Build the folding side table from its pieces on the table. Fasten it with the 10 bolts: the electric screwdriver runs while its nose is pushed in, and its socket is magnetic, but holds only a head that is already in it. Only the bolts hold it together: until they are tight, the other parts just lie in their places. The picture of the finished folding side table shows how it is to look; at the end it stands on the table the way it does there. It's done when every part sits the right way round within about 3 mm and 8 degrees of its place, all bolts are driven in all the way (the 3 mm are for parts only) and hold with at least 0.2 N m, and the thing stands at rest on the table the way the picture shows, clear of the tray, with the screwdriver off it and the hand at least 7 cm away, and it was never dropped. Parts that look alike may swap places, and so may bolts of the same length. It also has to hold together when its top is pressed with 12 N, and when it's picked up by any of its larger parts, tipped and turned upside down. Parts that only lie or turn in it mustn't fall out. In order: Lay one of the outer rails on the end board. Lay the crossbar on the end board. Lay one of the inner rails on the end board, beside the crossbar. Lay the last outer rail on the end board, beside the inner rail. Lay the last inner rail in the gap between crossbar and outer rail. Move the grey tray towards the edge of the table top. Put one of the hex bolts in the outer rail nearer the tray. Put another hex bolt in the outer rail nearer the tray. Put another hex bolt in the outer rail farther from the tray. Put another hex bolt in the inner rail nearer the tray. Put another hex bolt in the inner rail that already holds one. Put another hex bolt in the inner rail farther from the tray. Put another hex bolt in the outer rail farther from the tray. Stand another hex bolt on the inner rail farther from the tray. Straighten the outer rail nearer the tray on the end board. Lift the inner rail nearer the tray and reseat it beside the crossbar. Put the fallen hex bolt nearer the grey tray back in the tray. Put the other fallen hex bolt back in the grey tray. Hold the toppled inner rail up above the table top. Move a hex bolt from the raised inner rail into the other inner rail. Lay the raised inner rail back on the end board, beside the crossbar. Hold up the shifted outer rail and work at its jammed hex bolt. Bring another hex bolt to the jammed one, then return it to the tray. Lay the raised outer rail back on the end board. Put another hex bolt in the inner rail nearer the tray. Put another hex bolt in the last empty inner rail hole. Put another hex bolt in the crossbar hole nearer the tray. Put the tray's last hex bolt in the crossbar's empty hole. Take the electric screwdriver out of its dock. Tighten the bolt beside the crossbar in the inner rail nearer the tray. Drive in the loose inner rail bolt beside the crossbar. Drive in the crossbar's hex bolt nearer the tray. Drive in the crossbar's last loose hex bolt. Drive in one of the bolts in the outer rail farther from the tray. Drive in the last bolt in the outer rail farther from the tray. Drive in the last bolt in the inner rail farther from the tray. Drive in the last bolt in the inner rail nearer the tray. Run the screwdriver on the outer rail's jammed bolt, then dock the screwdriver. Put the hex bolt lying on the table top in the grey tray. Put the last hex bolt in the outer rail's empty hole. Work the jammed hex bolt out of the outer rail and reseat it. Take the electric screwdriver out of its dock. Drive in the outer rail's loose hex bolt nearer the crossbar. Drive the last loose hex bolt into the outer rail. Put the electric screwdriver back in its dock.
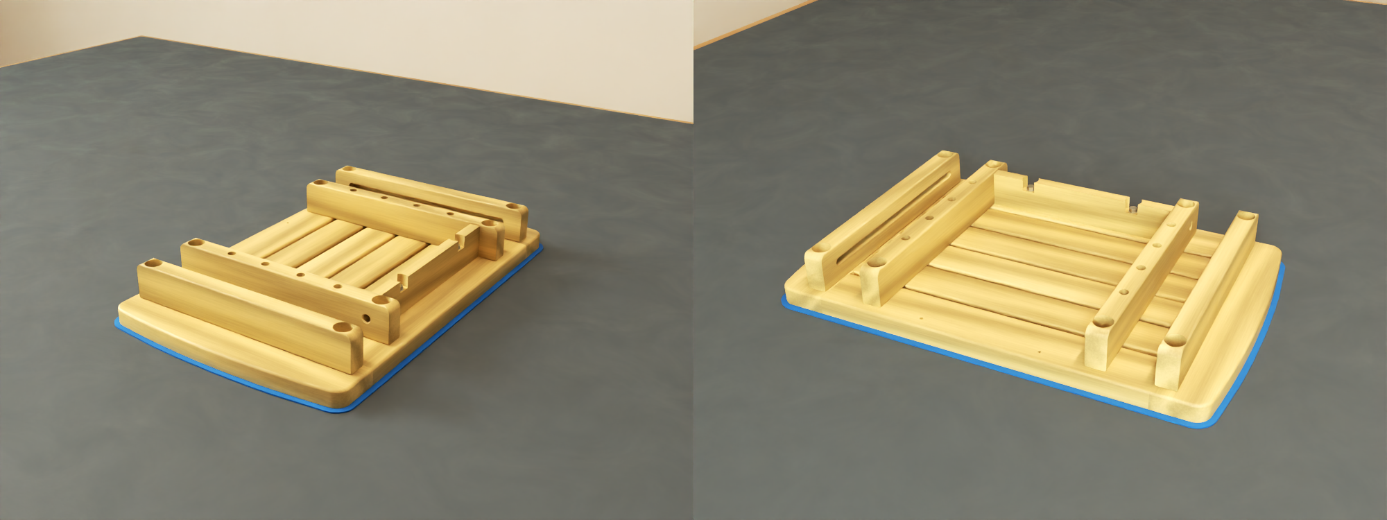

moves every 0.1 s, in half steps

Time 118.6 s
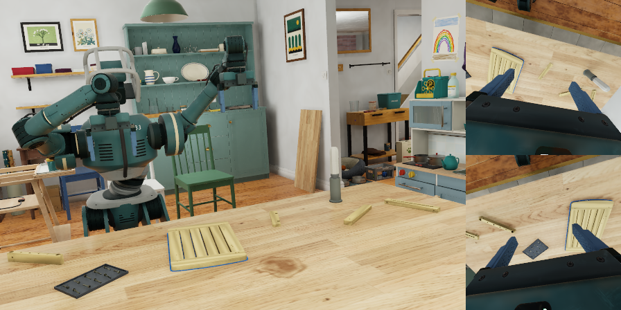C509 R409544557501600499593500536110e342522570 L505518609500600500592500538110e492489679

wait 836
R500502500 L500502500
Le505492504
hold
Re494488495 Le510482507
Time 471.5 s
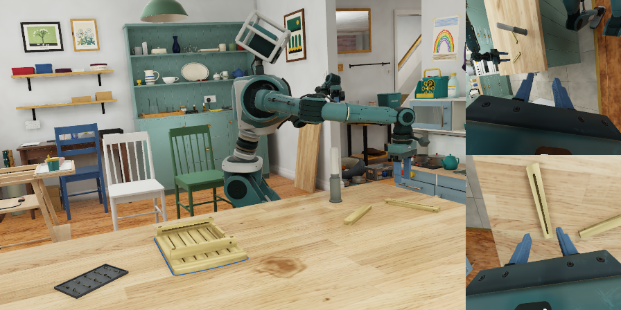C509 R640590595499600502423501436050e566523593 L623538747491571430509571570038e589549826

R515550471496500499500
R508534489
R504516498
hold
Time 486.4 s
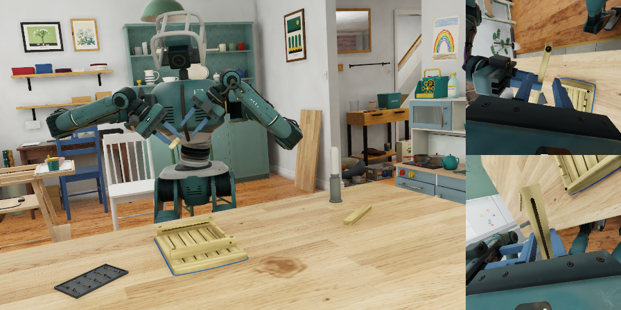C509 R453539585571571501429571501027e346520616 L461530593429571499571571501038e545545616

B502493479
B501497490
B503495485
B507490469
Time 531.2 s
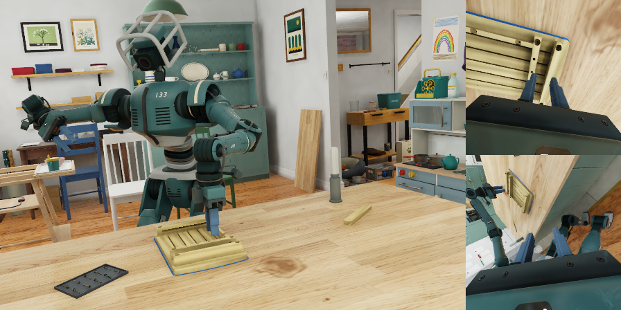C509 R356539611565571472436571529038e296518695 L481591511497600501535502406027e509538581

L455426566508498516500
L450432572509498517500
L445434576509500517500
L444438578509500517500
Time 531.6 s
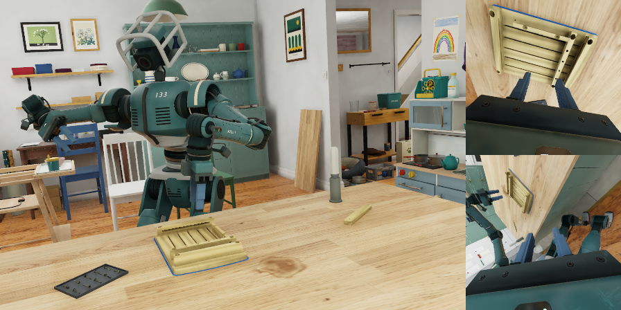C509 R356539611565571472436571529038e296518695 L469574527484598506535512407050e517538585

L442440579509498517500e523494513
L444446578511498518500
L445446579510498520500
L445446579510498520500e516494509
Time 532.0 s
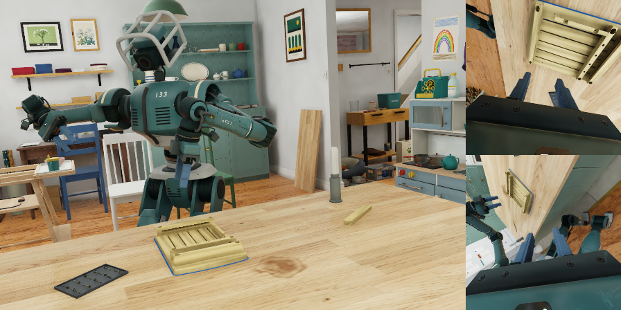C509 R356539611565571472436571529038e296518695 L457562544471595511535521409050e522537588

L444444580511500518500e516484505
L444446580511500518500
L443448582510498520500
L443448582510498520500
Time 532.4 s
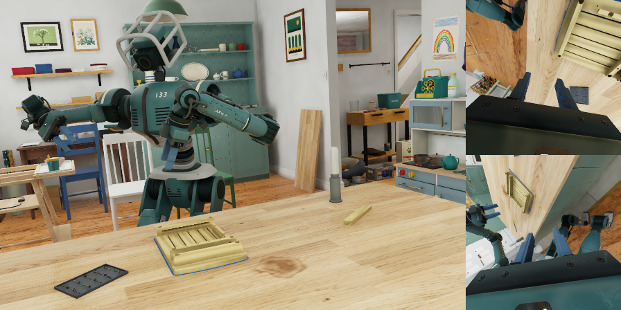C509 R356539611565571472436571529038e296518695 L445550561458589517532532411050e524535589

L444450580509500517500
L449452574509500517500
L457458563509500514500
L468472546507500510500
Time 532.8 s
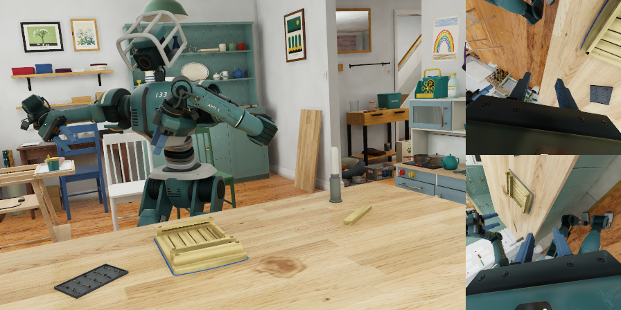C509 R356539611565571472436571529038e296518695 L435541576449583522528540413050e522536587

L478482529504500508500
L489492512
L498498503
hold
hold
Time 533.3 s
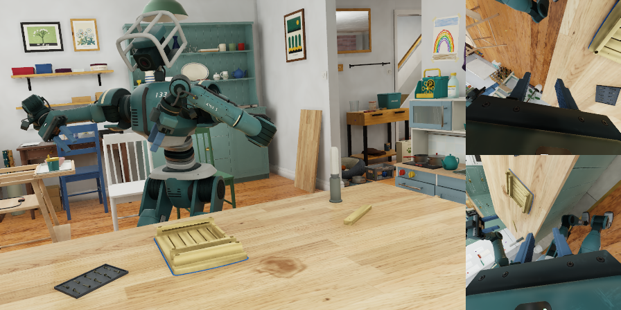C509 R356539611565571472436571529038e296518695 L433539578447582522527541413050e521536587

hold
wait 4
B499501507
B498503519
B497505534
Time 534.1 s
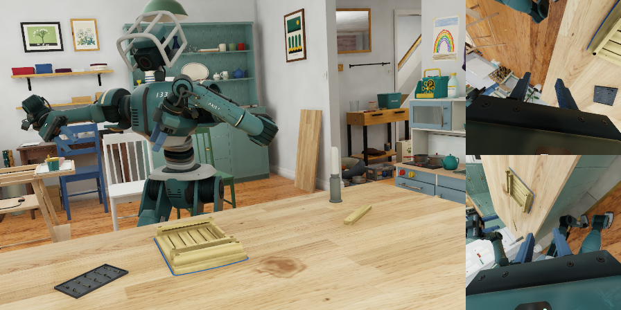C509 R357539610565571473435571528038e296518692 L435539579447582522528541414050e524536589

B496507548
B495508559
B494509566
B493510571
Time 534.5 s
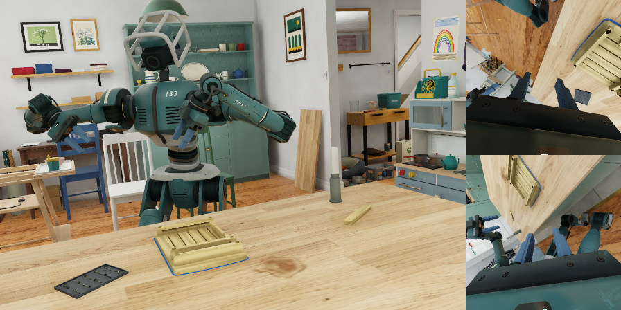C509 R373539601569571483432571518038e300518670 L454539581444582513541541419050e542536607

B493511573
B494510571
B494509566
B495508558
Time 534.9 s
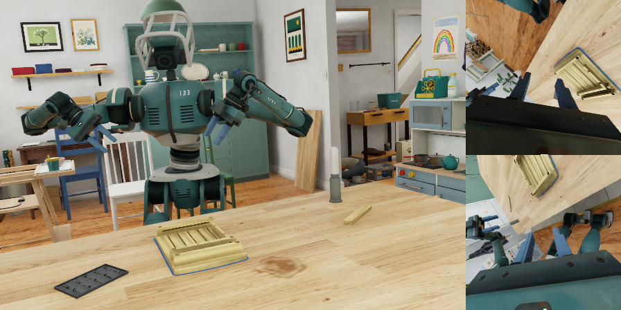C509 R399539590571571500429571502038e311518644 L483539591442582500559542431050e561536633

B496507547
B497505535
B498503520
hold
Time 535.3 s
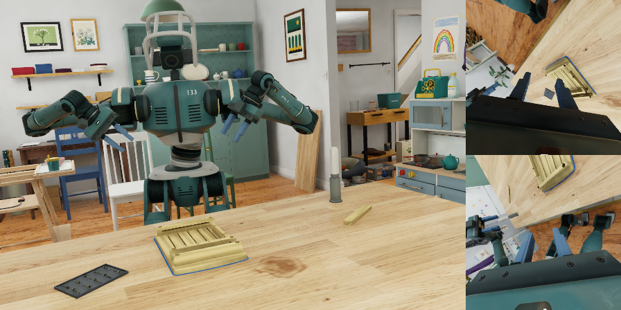C509 R412539588570571508429570494038e318518631 L496539597443582493566542438050e568536648

hold
hold
hold
hold
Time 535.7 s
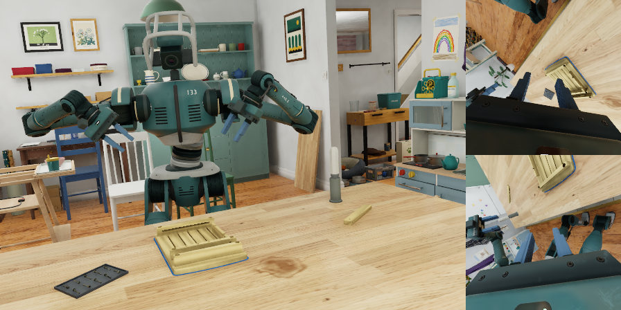C509 R412539588570571508429571494038e318518631 L495539597443582493566541438050e568536648

hold
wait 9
L510504497501500498500
L528510493501500496500
L550520488502500491500
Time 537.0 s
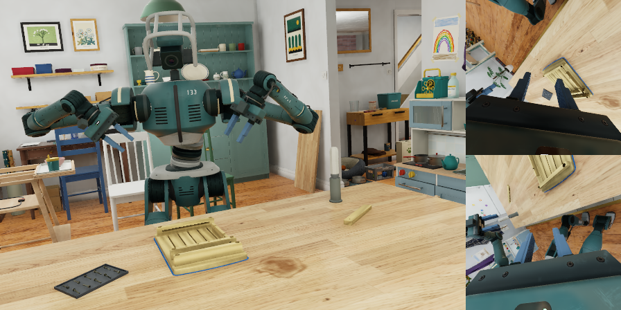C509 R412539588570571508429571494038e318518631 L499541596445583494567540438050e568536649

L569530482500500487500
L583538477501500486500
L591544476502498484500
L595546477502498481500
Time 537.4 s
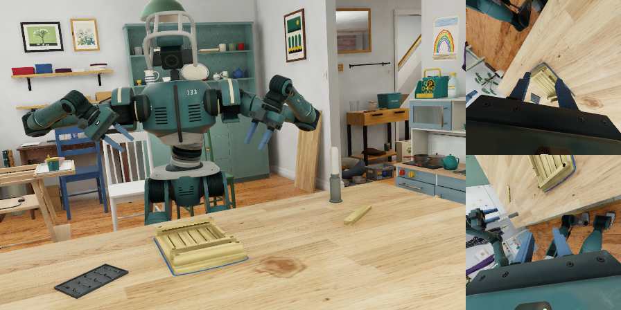C509 R412539588570571508429571494038e318518631 L517549592454589495572534439050e571534655

L595544477502500481500
L594544476502500481500
L591544476502500481500
L591544476502500481500
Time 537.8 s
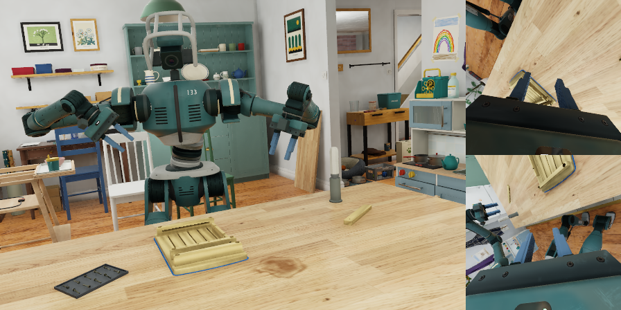C509 R412539588570571508429571494038e318518631 L535557588464593496575526439050e572533658

L591546479502500481500
L591548479502498481500
L590548478502498481500
L588548477501500483500
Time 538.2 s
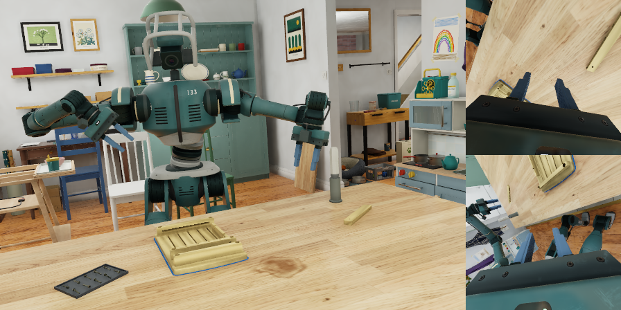C509 R412539588570571508429571494038e318518631 L557569583478598498578516440050e572533657

L590548478499500482500
L590552478500500480500
L589554475502498481500
L587556475501498483500
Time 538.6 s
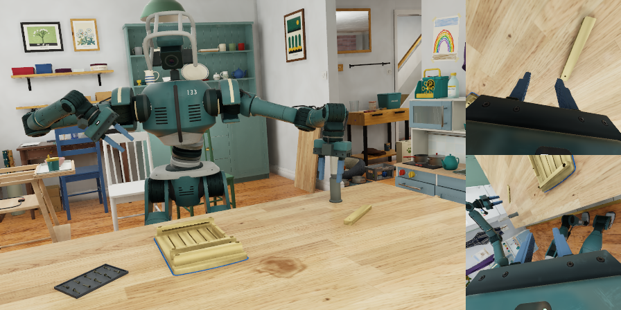C509 R412539588570571508429571494038e318518632 L576580578491600499580507440050e570535653

L584558476499500484500
L573560477500500487500
L560560480500500490500
L542552484499500492500
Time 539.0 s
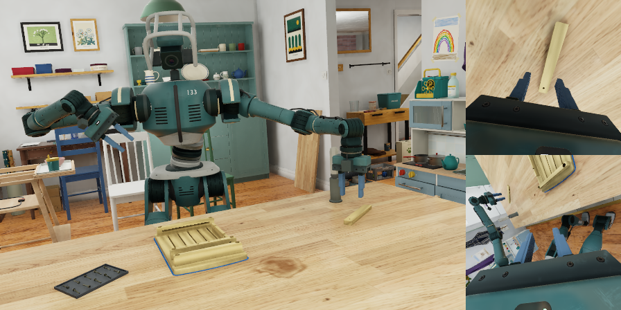C509 R412539588570571508429571494038e318518631 L591593575498600500580501440050e566537646

L524540491
L509524494
hold
L500502497
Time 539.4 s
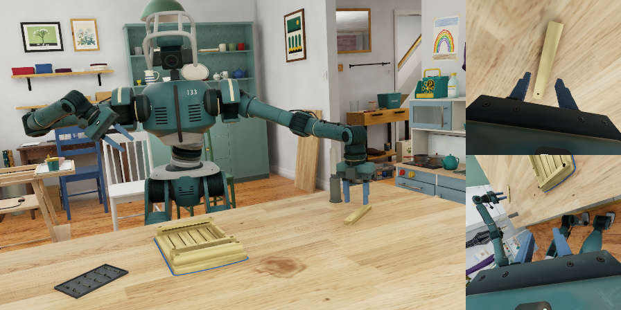C509 R412539588570571508429571494038e318518631 L593597574500600500580500440050e564538643

hold
hold
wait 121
L502502501
L509518512
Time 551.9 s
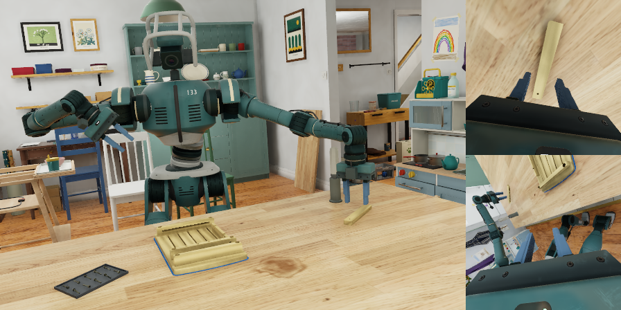C509 R412539588570571508429571494038e318518631 L594598574500600499580500440050e564538643

L516540522
L517550521
L512548511
L502532504
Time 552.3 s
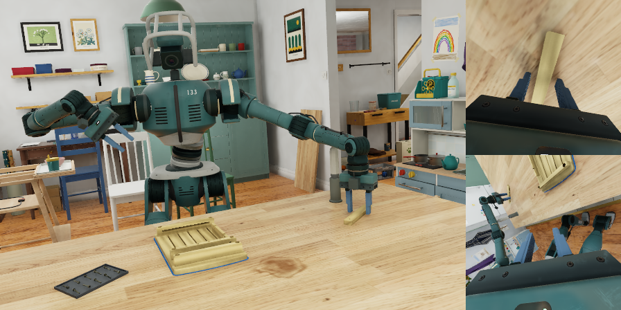C509 R412539588570571508429571494038e318518631 L596608578500600500580500440050e564541644

hold
hold
L502500501500500500460
L502500501500500500460
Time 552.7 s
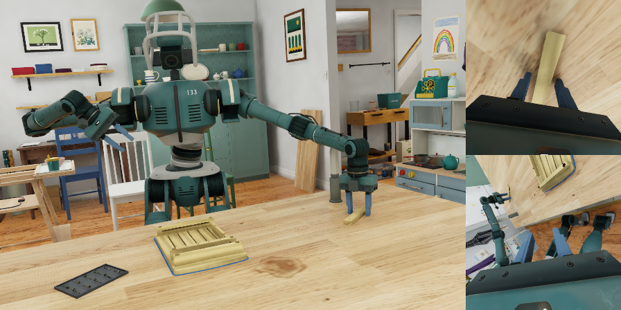C509 R412539588570571508429571494038e318518631 L596608578500600499580500440043e563542644

L500500500500500500460
L500500500500500500461
hold
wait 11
L500498500
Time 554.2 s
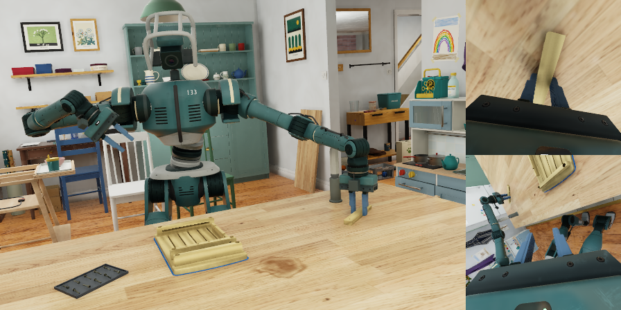C509 R412539588570571508429571494038e318518631 L596608578500600499580500440027e563542644

R503498500 L500486500
R507496498 L500470500
R512494494 L484448501500498503500
R514492491 L460432503500494507500e524478528
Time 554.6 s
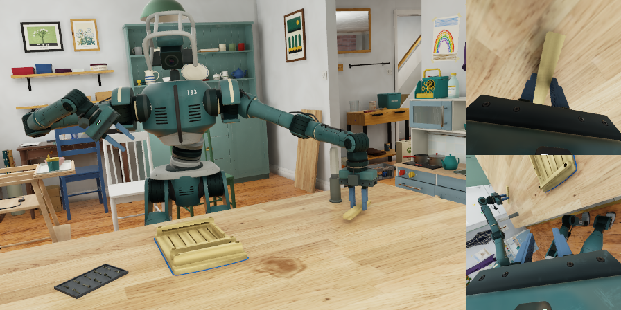C509 R413538588570571508429571494038e319518630 L596604578500600499580500440027e565540646

R517488491 L436432504500490510500
R519486492 L418442508500488513500
R520486490 L407450507499486517500
R520488490 L404452507501484518500
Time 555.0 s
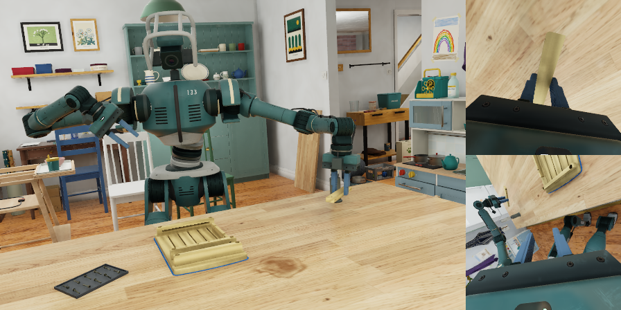C509 R418535585570571508429571494038e322518625 L579589579491600498585506448027e569537653

R522490491 L401452508501484518500
R520490493 L400456509501484518500
R520490493 L401458508503484520500
R522490491 L402460506503484520500e502500501
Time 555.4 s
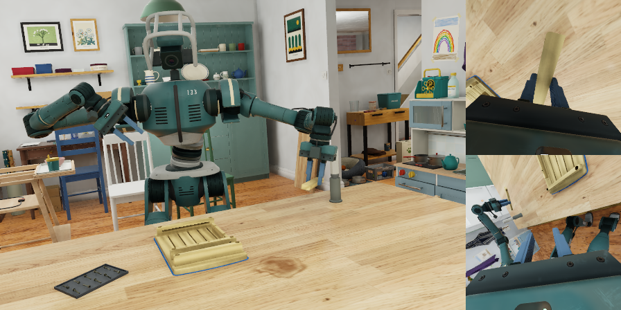C509 R422533584570571508429571494038e325518620 L559579581479598497589518458027e570538656

R523490490 L399462504503484520500
R523490490 L399462504503484520500
R523490490 L398464505503486520500
R523492490 L398466508504486518500
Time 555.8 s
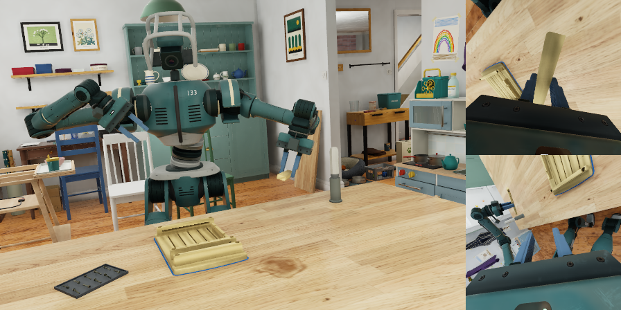C509 R427531581570571508429571494038e329518616 L537571581467594495590530469027e570539655

R522492491 L401466508505486519500
R522492491 L401466508505486519500
R523492493 L401464508505486519500
R522492494 L401466505505486519500
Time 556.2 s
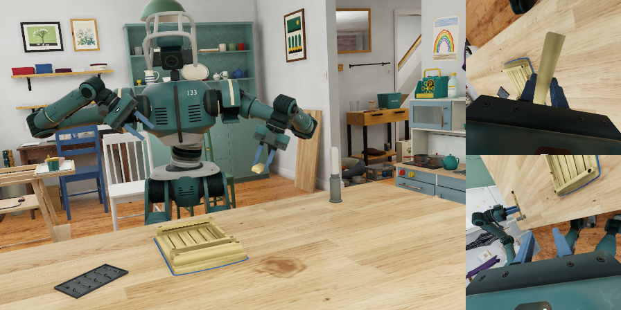C509 R432529580570571508429571494038e333518611 L516564583455589495588543480027e567542651

R522494494 L401464505505486519500
R523496493 L400462507507486518500
R523496493 L400462507507486518500
R523498493 L398462505507486518500
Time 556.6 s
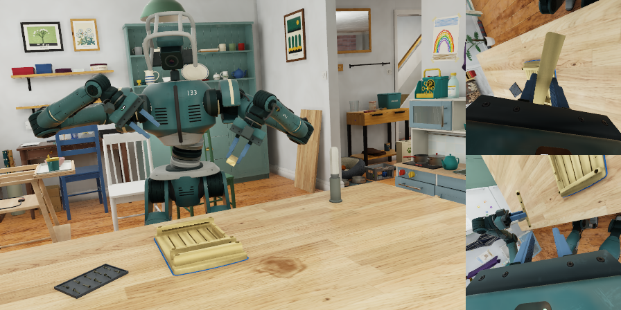C509 R437528578570571508429571494038e337517608 L494556584444583493583555492027e561546643

R523500493 L399462504507488518500
R523502493 L401462505508488519500
R522504494 L402462506508488519500
R524504495 L404462505507490518500
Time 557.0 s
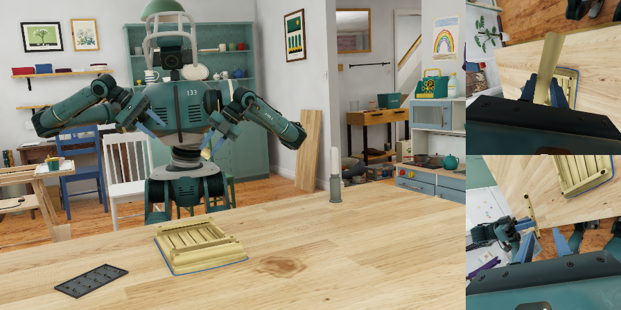C509 R442529577570571508429571494038e341517605 L473548585435575492575566503027e552548634

R522506497 L410462507506492512500
R518510499 L420464507504494508500
R514510501 L442470504
R509506502500498500500 L463476502
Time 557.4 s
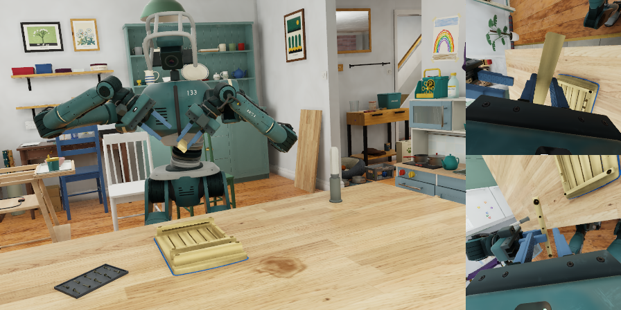C509 R446530576570571508430571494038e344518603 L456541586430571491571570508027e542548624

R504502501 L484486501
R502502501
hold
L500500500
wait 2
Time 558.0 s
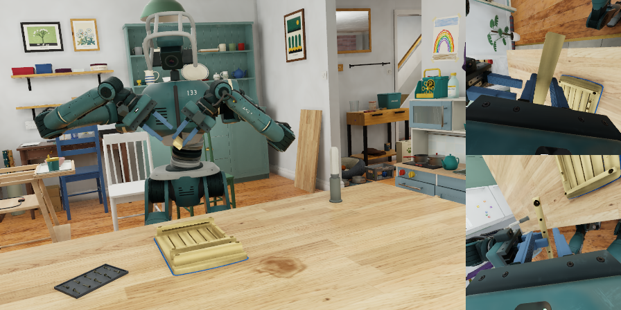C509 R447531577570571508430571493038e344518602 L453539586430571491571570508027e541547623

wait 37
R506506499
R524522501
R539538502
R540540503
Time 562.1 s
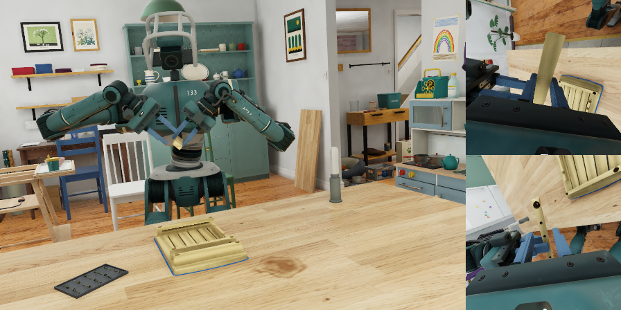C509 R450534577570571509430571493038e347520601 L453539586430571491571570508027e541547623

R532532504
R518518503
hold
hold
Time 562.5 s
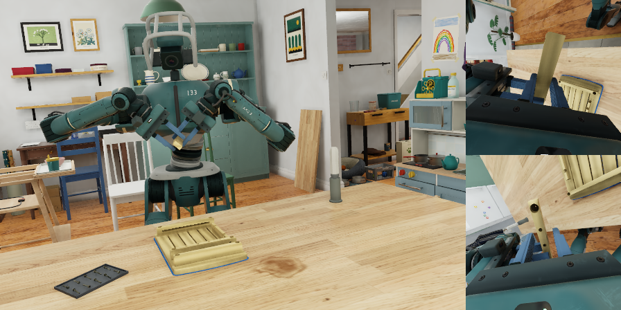C509 R456539578570571509430571493038e350522599 L453539586430571491571570508027e541547623

R500500500500500500462
hold
hold
hold
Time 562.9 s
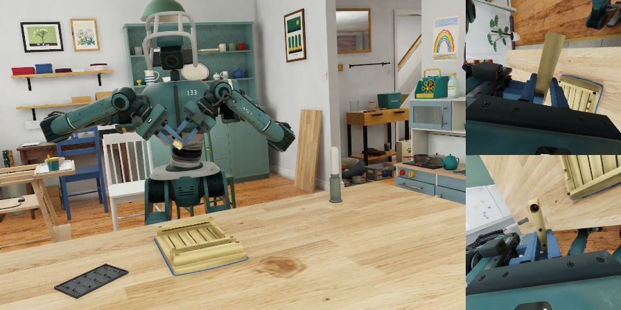C509 R456540578570571509429571493013e350522599 L453539586430571491571570508027e541547623

hold
hold
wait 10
L500500500500500500521
hold
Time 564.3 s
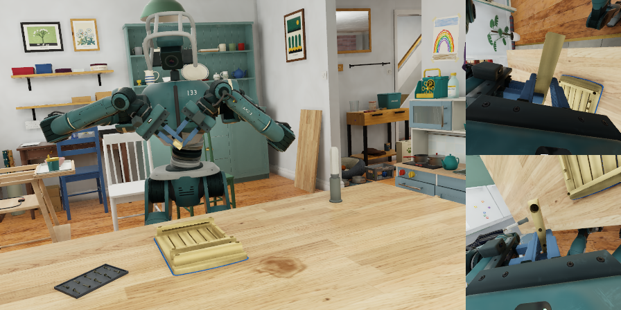C509 R456540578570571509430571493013e350522599 L454539586430571491571570508028e541547623

hold
hold
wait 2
L503498500
L513488502
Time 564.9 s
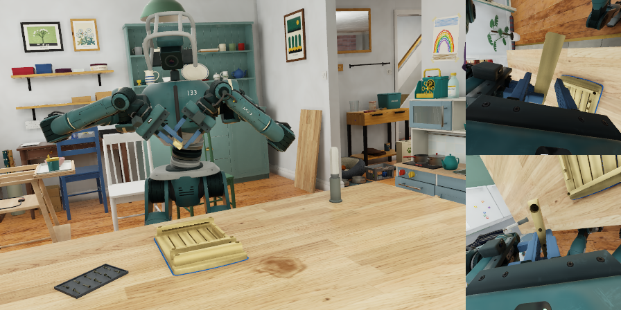C509 R456540578570571509430571493012e350522599 L454539586430571491571570508048e541547623

L526476505
L547462508
R500502497497498500500 L564460511
R502508494493494502500 L581480519
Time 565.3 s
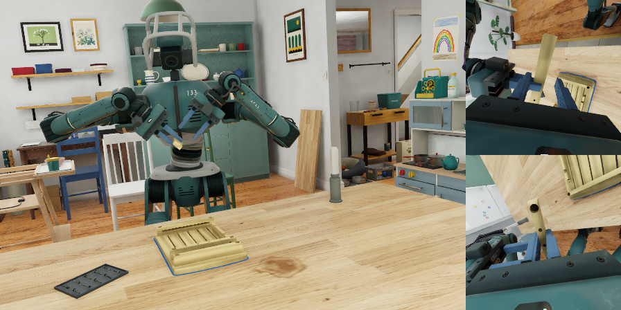C509 R456540577570571508430571492012e350522599 L463532588430571491571570508048e547543625

R506518489487486508500 L587504524
R511530483479476511500 L591520526
R511540478471468515500 L588526527
R512546474467464517500 L582528525
